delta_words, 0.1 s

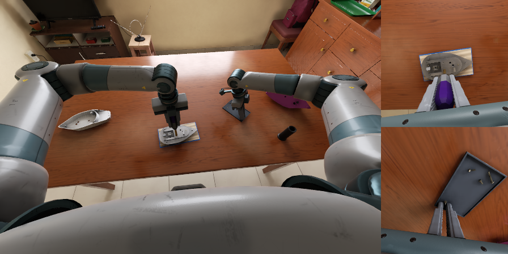R 310 670 462, 37 91 -18, 44 0 90, 10. L -77 544 336, 0 100 0, 98 0 22, 29. Base. Camera 689, 0 86 50, 100 0 0

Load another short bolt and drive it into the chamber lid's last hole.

R down 1 open 1 L down 3 tipaway 0 close 10 B500500500
